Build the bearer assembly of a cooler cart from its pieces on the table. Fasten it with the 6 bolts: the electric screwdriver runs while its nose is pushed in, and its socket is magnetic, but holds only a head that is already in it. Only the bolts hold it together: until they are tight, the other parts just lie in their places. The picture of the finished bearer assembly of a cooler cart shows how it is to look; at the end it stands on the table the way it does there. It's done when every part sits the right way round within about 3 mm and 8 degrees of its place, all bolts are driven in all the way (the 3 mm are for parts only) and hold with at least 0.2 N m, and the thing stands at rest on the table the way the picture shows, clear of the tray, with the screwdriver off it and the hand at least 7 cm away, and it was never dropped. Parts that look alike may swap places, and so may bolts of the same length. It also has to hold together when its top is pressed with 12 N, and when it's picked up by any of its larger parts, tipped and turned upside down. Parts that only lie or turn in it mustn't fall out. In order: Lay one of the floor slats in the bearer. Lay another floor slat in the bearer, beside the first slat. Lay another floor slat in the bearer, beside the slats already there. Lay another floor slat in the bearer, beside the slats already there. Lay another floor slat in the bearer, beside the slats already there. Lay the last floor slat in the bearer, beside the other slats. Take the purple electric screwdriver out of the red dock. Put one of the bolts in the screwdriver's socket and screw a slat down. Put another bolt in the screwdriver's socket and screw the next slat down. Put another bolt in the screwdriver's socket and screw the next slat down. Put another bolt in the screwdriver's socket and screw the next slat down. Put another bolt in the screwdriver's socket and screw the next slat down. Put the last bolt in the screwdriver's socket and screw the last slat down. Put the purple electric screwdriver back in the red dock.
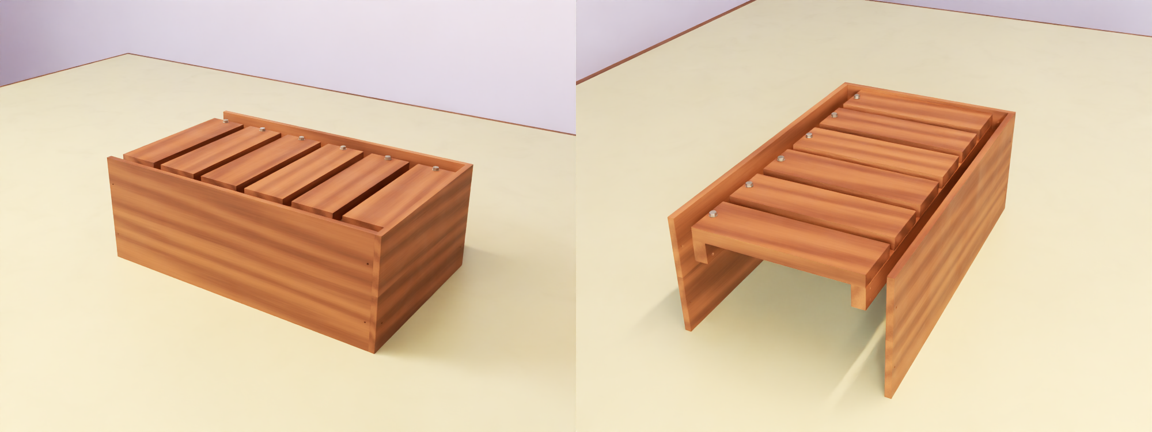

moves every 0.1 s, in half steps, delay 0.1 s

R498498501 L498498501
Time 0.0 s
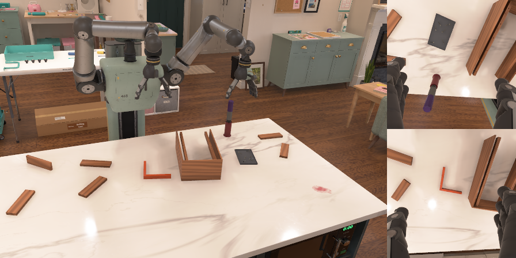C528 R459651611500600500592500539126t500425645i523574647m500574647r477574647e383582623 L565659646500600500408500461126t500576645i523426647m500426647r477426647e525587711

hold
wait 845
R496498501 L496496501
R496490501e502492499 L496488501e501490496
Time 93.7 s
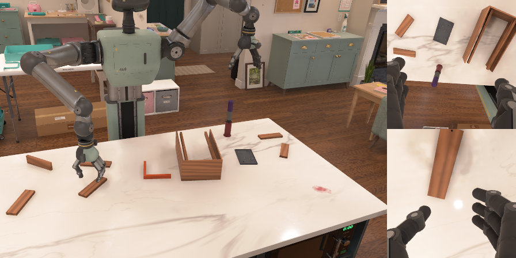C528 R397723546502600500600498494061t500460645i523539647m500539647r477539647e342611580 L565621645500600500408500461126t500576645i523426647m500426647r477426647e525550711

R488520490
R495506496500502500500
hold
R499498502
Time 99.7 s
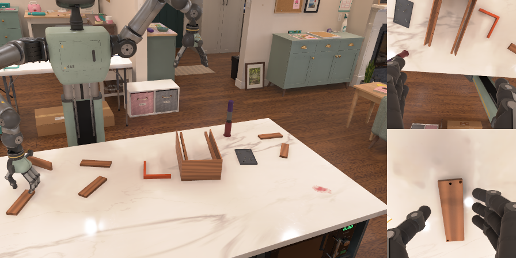C528 R329734538502600499600498492061t500460645i523539647m500539647r477539647e278621576 L500621642500600500408500461126t500576645i523426647m500426647r477426647e460549708

R499512502t500505500i500497500m500497500r500497500
R501524502t500509499i500495499m500495499r500495499
R501534502t500512498i500494499m500494499r500494499
R499536502t500499500i500500499m500500499r500500499
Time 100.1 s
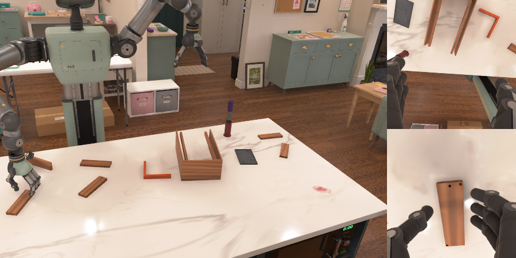C528 R330738538502600499600498492052t500465644i523535646m500535646r477535646e279623576 L500621642500600500408500461126t500576645i523426647m500426647r477426647e460549708

R500532500i500502500m500502500r500502500
R499520502500500500500
R498508501
hold
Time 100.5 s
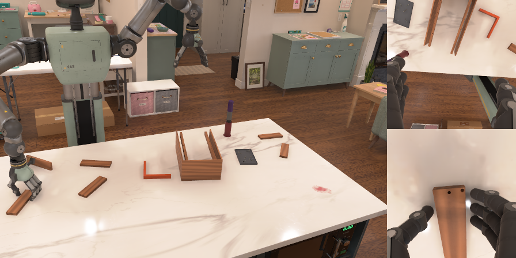C528 R330744538502600500600498492054t500464644i523536646m500536646r477536646e281627576 L500621642500600500408500461126t500576645i523426647m500426647r477426647e460549708

hold
Rt500502500i500498500m500498500r500498500
R499500502t500505500i500494500m500494500r500494500
Rt500509500i500491500m500491500r500491500
Rt500511500i500489500m500489500r500489500
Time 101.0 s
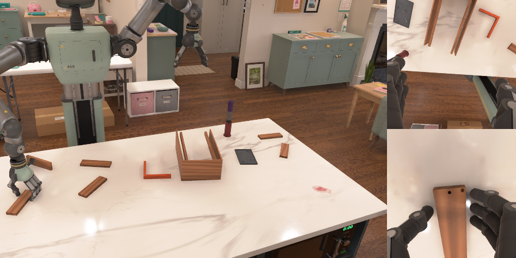C528 R330744538501600500600499492052t500464644i523534646m500534646r477534646e281627576 L500621642500600500408500461126t500576645i523426647m500426647r477426647e460549708

Rt500503500i500499500m500499500r500499500
Rt500506499i500499500m500499500r500499500
Rt500510497i500497499m500497499r500497499
Rt500511497
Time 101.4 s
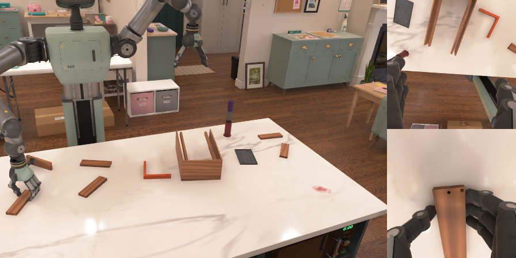C528 R330744538501600500600499492042t500469645i523528646m500528646r477529646e281627576 L500621642500600500408500461126t500576645i523426647m500426647r477426647e460549708

R499500502t500511498i500494499m500494499r500494499
Rt500510498
hold
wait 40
L503502505498494501500
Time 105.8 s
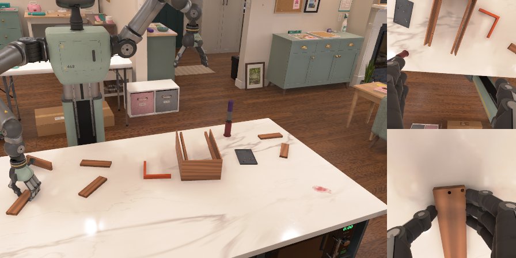C528 R330744538501600500600499492039t500471644i523527646m500527646r477528646e281627576 L500621642500600500408500461126t500576645i523426647m500426647r477426647e460549708

L507506511498488501500
L512510514495482503500
L516514515493476504500e513512519
L520520518492470506500
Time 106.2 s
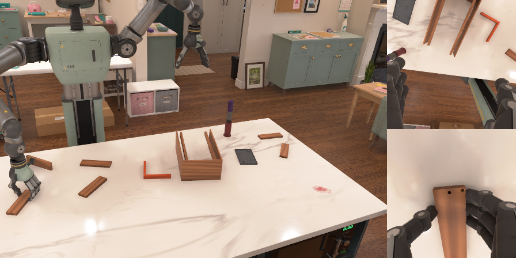C528 R330744538501600500600499492039t500471644i523527646m500527646r477528646e281627576 L502623644498600497413497452126t500576645i523426647m500426647r477426647e462551711

L521526521491464508500e523522528
L522532523490458512500
L522538523490454514500e530534538
L521546521489450516500e530538540
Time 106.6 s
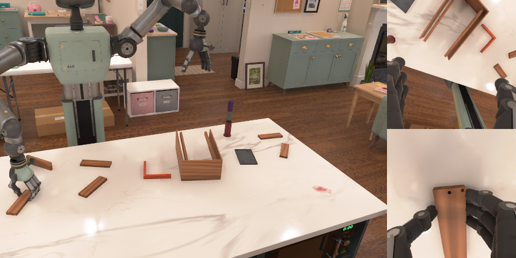C528 R330744538501600500600499492039t500471644i523527646m500527646r477528646e281627576 L507629648493599489431487429126t500576645i523426647m500426647r477426647e467556718

L516552515490448520500e533546541
L511558512489444522500e538554541
L507564504490442526500e535560542
L501566498491442529500e535566536
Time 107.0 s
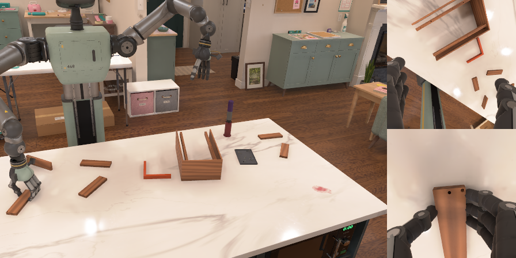C528 R330744538501600500600499492039t500471644i523527646m500527646r477528646e281627576 L510642650485596476468473409126t500576645i523426647m500426647r477426647e474566728

L493570489492442533500e536572532
L483572480493442538500e535578529
L471574470494444542500e535584523
L460574461496448549500e533592516
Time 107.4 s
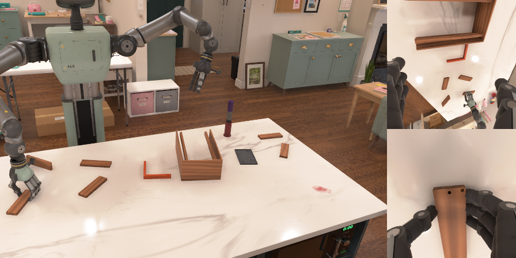C528 R330744538501600500600499492039t500471644i523527646m500527646r477528646e281627576 L508657646473588462517466408126t500576645i523426647m500426647r477426647e482581736

L443572447494454555500e533598508
L427566436494464561500
L414554432492478562500
L405544434488490561500
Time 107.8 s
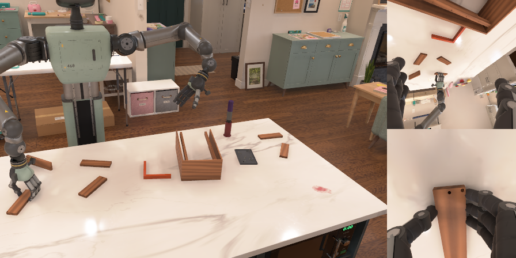C528 R330744538501600500600499492039t500471644i523527646m500528646r477528646e282627576 L495672633452570448556479420126t500576645i523426647m500426647r477426647e489603738

L396530435484502560500
L400516445484512554500
L401508454483516549500e510586459
L407500464481518542500
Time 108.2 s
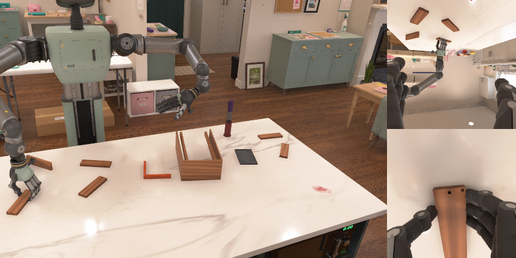C528 R330744538501600500600499492039t500471644i523527646m500528646r477528646e282627576 L473678620426538445559497419126t500576645i523426647m500426647r477426647e492623732

L412494472481520536500e503558455
L425494479484520531500e501548454
L438496485489518524500
L448494491492514519500e500532466
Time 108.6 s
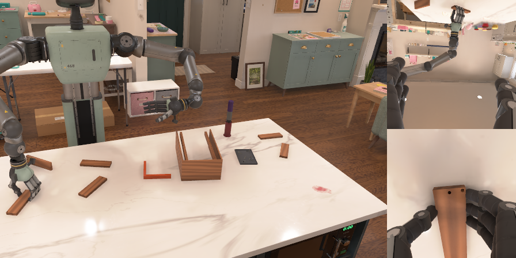C528 R330744538501600499600499492039t500471644i523527646m500528646r477528646e282627576 L456677614412511454546500411126t500576645i523426647m500426647r477426647e493635723

L462494495494510513500
L476496497495508509500
L485496500
hold
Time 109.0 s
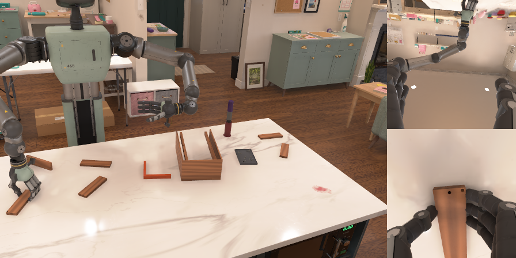C528 R330744538501600499600499492039t500471644i523527646m500528646r477528646e282627576 L449676613408501460540501408126t500576645i523426647m500426647r477426647e493641718

L498498501498500499500
hold
hold
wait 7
R498496501 L494502500t500496500i500504500m500504500r500504500
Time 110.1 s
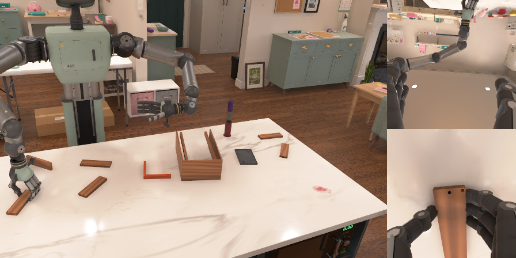C528 R330744538501600499600499492039t500471644i523527646m500528646r477528646e281627576 L448676613408500461539500408126t500576645i523426647m500426647r477426647e493641718

R498490501 L486508498t500493500i500507500m500507500r500507500
R503476503501502496500 L475518493t500490500i500510500m500510500r500510500
R510464509502506492500 L462530488t500489500i500510500m500510500r500510500
R520456518507512485500 L448540484t500491500i500511500m500511500r500511500
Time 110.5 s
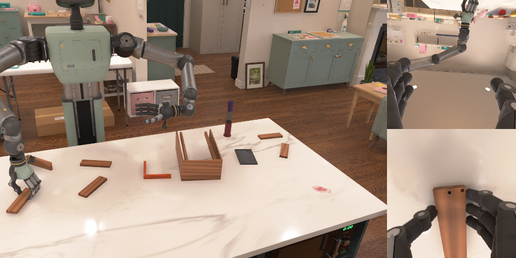C528 R330741538503600500600497491039t500471644i523527646m500528646r477528646e280625576 L445679611408500461539500408115t500567645i523435647m500435647r477435647e493643717

R533450529514518475500 L439548480t500493500i500511500m500511500r500511500
R545446539518524468500 L434554476t500494500i500511500m500511500r500511500e493538462
R553446545524528463500e451500517 L433556473t500494500i500511500m500511500r500511500
R558448551528530462500 L433548473t500493500i500511500m500511500r500511500e485542460
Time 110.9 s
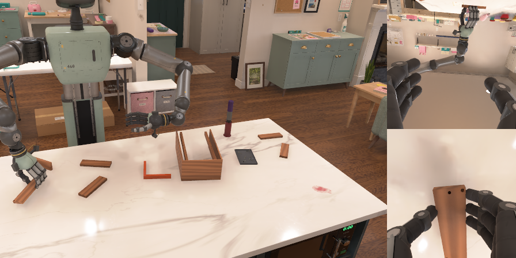C528 R339730545523597508595480475039t500471644i523527646m500528646r477528646e271624578 L432690606408500461539500408093t500559646i523448647m500448647r477448647e491650711

R560448556530530461500e454516522 L432544475502500501500t500492499i500511500m500511500r500511500
R560450558532528462500 L432534475t500491499i500504500m500504500r500504500
R555456558534526462500 L430528475t500490500i500504500m500504500r500504500
R560450551536524465500 L439510475t500490500
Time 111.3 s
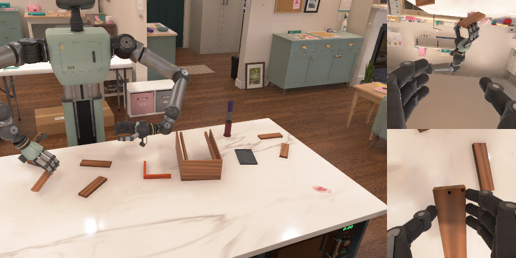C528 R353719557551583521579465449039t500471644i523527646m500528646r477528646e261626583 L417699600408500461539501408074t500550645i523458647m500458647r477458647e488660703

R560454551538524465500 L446504479t500498500i500503500m500503500r500503500
R562454552539522466500e483530516 L460498486t500487499i500510499m500510499r500510499
R561450554542520465500 L474498490t500473495i500516498m500516498r500516498
R561450554542516465500 L487500496t500467492i500517497m500517497r500517497
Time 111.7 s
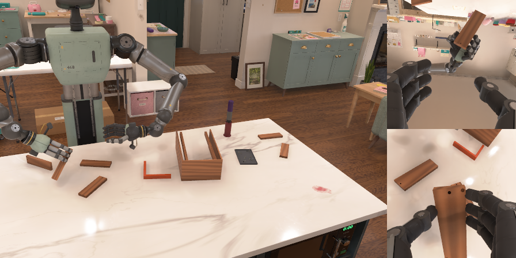C528 R368707570576556532556466425039t500471644i523527646m500528646r477528646e254634588 L406700595408500461539501408050t500536645i523468646m500468646r477468646e484664697

R559452555545514468500 Lt500505500i500493500m500493500r500493500
R560452556545512468500
R561452554545510468500 Li500487502m500487502r500487502
R558456551545508470500
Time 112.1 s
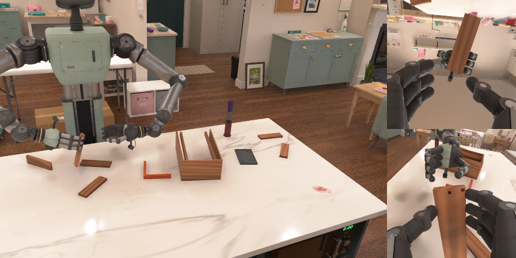C528 R380697580588529537544480412039t500471644i523527646m500528646r477528646e253641590 L406700595408500461539501408052t500534644i523464646m500464646r477464646e484665697

R551462545539506474500e521550506
R540470535529504480500
R527480523519502485500 L499498502
R512490514511500491500
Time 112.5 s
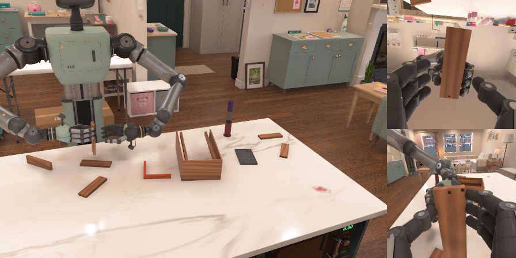C528 R391689588592503538539497408039t500471644i523527646m500528646r477528646e257652592 L406700595408500461539501408061t500540645i523461647m500461647r477461647e484665697

R504494507
hold
hold
hold
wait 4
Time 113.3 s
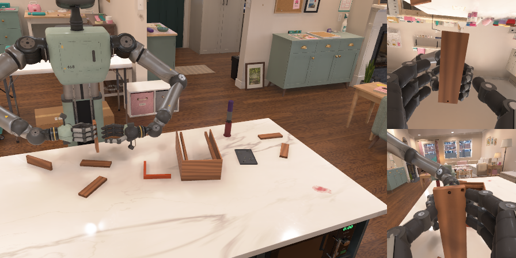C528 R392688589592500539539499408039t500471644i523527646m500528646r477528646e258654592 L406700595408500461539501408062t500540645i523461647m500461647r477461647e484665697

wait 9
L498498501t500498501i500502500m500502500r500502500
L492500500i500501500m500501500r500501500
L485500495498500499500t500494500i500503500m500503500r500503500
Rt500509499 L473500492t500490498i500505499m500505499r500505499
L466498488499500498500t500488498i500507499m500507499r500507499
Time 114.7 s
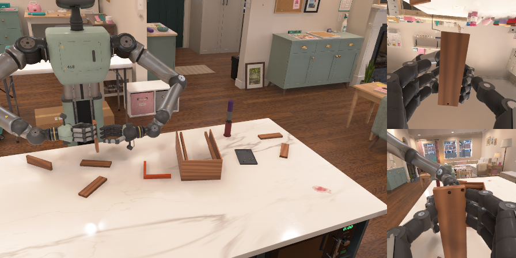C528 R392688589592500539539499408039t500471644i523527646m500528646r477528646e258654592 L404700594408500461539500408057t500537645i523463647m500463647r477463647e483665696

L467498490t500502500i500500499m500500499r500500499
Rt500510498 L473498492498500499500i500498500m500498500r500498500
L482500497
L492500500
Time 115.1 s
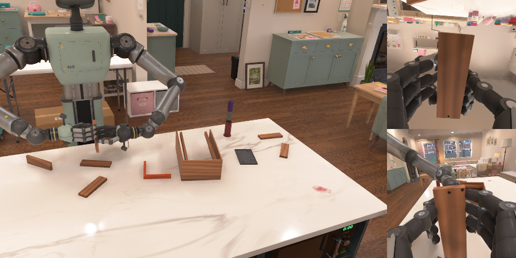C528 R392688589592500539539499408039t500470645i523527646m500527646r477528646e258654592 L397700592408500461539499408052t500535645i523465646m500465646r477465646e481667693

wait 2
Lt500498500i500501500m500501500r500501500
Lt500495500i500505500m500505500r500505500
Lt500491500i500508500m500508500r500508500
Lt500489500i500511500m500511500r500511500
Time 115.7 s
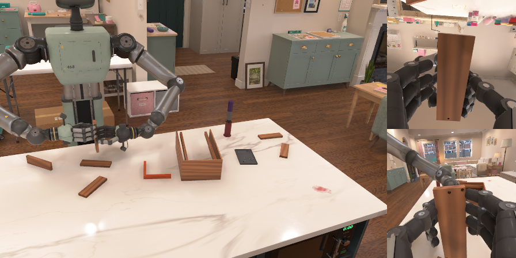C528 R392688589592500539539499408039t500470645i523527646m500527646r477528646e258654592 L397700591408500461539499408052t500536645i523466646m500466646r477466646e481668692

Lt500498500i500501500m500501500r500501500
Lt500496499i500501500m500501500r500501500
Lt500492497i500502499m500502499r500502499
Lt500490497i500504499m500504499r500504499
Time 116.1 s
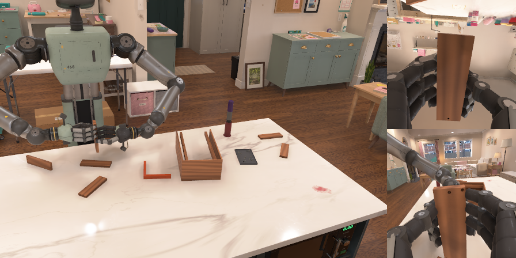C528 R392688589592500539539499408039t500470645i523527646m500527646r477527646e258654592 L397700591408500461539499408042t500531645i523471646m500471646r477471646e481668692

Lt500489498i500506499m500506499r500506499
Lt500490498
hold
hold
hold
hold
hold
hold
hold
hold
hold
hold
hold
hold
hold
hold
hold
hold
hold
Rt500510497
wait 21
Rt500509498i500496499m500496499r500496499
Rt500504500i500498500m500498500r500498500
Rt500499500i500501500m500501500r500501500
hold
Rt500499500i500501500m500501500r500501500
Ri500501500m500501500r500501500
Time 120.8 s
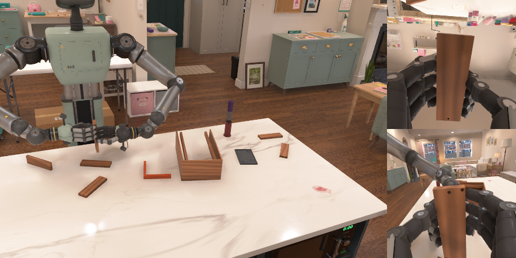C528 R392688589592500539539499408042t500469645i523529647m500529647r477529647e258654592 L397700591408500461539499408039t500529644i523472646m500472646r477472646e481668692

Rt500498500i500503500m500503500r500503500
Rt500494500i500506500m500506500r500506500
Rt500491499i500508500m500508500r500508500
Rt500494500
hold
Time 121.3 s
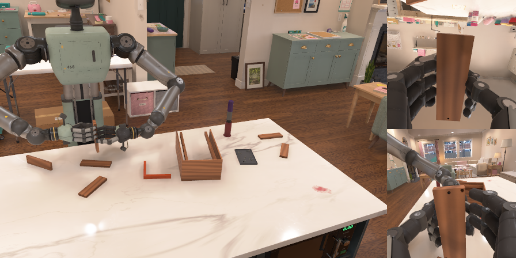C528 R392688589592500539539498408054t500463645i523535647m500535647r477535647e258654592 L397700591408500461539499408039t500529644i523472646m500472646r477472646e481668692

R499500502
hold
hold
R499498502
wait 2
R498498501
R496498501
R485498495 L505498504
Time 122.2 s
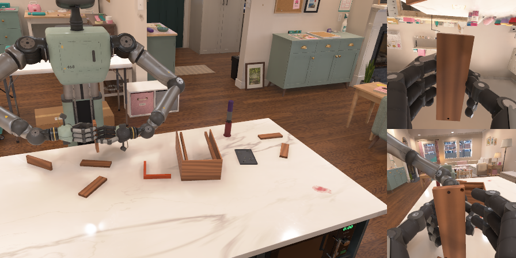C528 R392688589592500539539499408058t500461645i523537646m500537646r477537647e258654592 L397700591408500461539499408039t500529644i523472646m500472646r477472646e481668692

R470498489499500502500 L512498508
R455492482497500510500 L528498511509498498500
R446482478492500520500 L547498512520496498500
R444468477485500537500 L570498511534492498500
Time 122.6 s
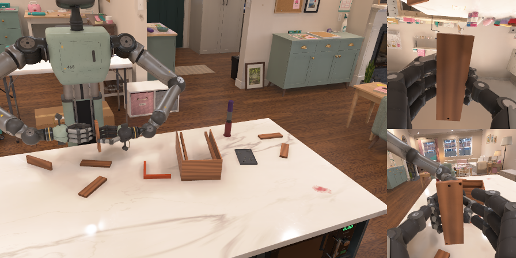C528 R386688586592503538539499408058t500461645i523537646m500537646r477537647e254651594 L400701592408502460540501408039t500529644i523472646m500472646r477472646e482666694

R448458480478500552500 L586500507549486496500
R457452485475500563500 L593500503562480496500
R462450487470498572500e515408471 L599498498568476497500
R466448488469498576500 L601498499570472498500e521450515
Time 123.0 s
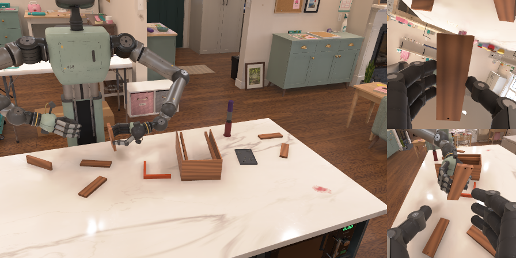C528 R374681581585540535538499408058t500461645i523537646m500537646r477537647e246634594 L418701593413519455549531419039t500529644i523472646m500472646r477472646e488658701

R466446488469500576500 L600500501570466498500
R466446488469500576500 L602498501567462499500
R467454490469498576500 L598502502565458499500
R472454489470498570500e630382464 L599498498561452498500
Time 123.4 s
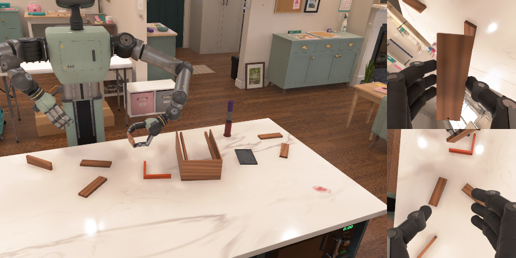C528 R366671578549585520538500408058t500461645i523537646m500537646r477537647e258613584 L440702593425544451565564458039t500529644i523472646m500472646r477472646e492648704

R475460493475500563500e622364491 L597498496559450499500
R478470496480500546500e595380510 L595500495554448500500
R486480498486500531500e568416516 L593500495551444499500
R490492499493500517500 L591502496547440497500
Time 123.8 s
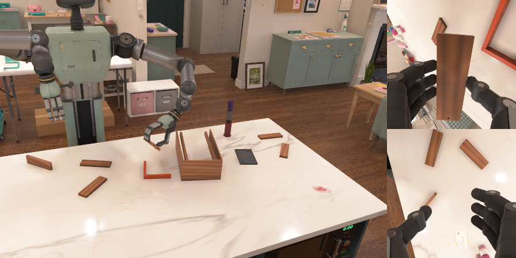C528 R359663575507600502539499408058t500461645i523537646m500537646r477537647e281588582 L463703592444567451569570516039t500529644i523472646m500472646r477472646e493642702

L593500495545436497500
L593500495541434496500
L595502497537430494500
L596502500531428493500
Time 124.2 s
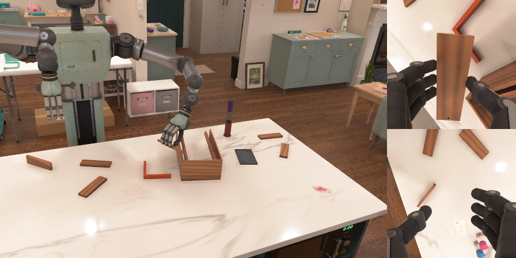C528 R358662575500600499539499408058t500461645i523537646m500537646r477537647e286583583 L484704591467583455550556566039t500529644i523472646m500472646r477472646e494640696

L597502498525430493500
L591506496521432492500
R498498501 L578512496517440491500
L557518498511454493500
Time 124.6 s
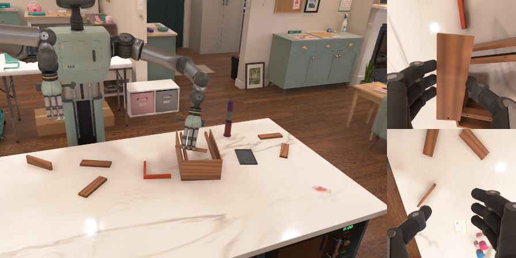C528 R358662575500600499539499408058t500461645i523537646m500537646r477537647e286583583 L506706591492592463508538592039t500529644i523472646m500472646r477472646e493638689

L538524499506470493500
L517524499504486495500
L504518499
L498510499
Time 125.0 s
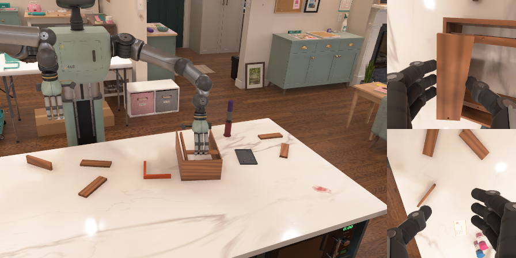C528 R358662575500600499539499408058t500461645i523537646m500537646r477537647e286583583 L516711591505595468487532594039t500529644i523472646m500472646r477472646e491639683

hold
L498498501
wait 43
L498500501
L498504501
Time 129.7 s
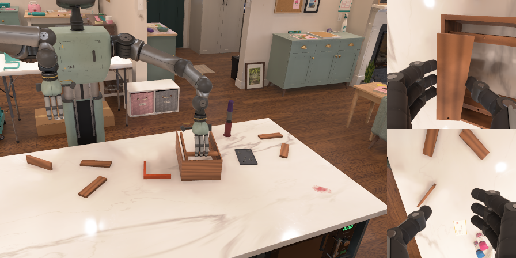C528 R358662575500600499539499408058t500461645i523537646m500537646r477537647e286583583 L517712591505595468487532594039t500529644i523472646m500472646r477472646e491640683

L498508501
L498512501500498500500
L497514503
L495512503501500498500
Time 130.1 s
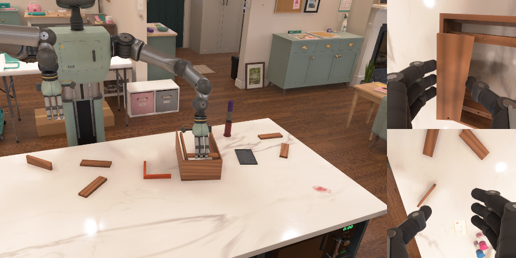C528 R358662575500600499539499408058t500461645i523537646m500537646r477537647e286583583 L517715591505595468486532594039t500529644i523472646m500472646r477472646e491641683

L498506501
L498502501
L497500503
hold
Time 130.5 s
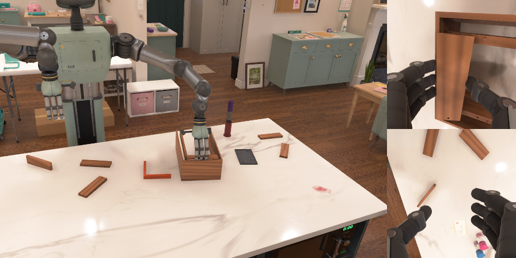C528 R358662575500600499539499408058t500461645i523537646m500537646r477537647e286583583 L517717591506595469486532594039t500529644i523472646m500472646r477472646e491642683

hold
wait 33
Lt500495499i500503499m500503499r500503499
Lt500499500i500501500m500501500r500501500
Lt500501500i500499500m500499500r500499500
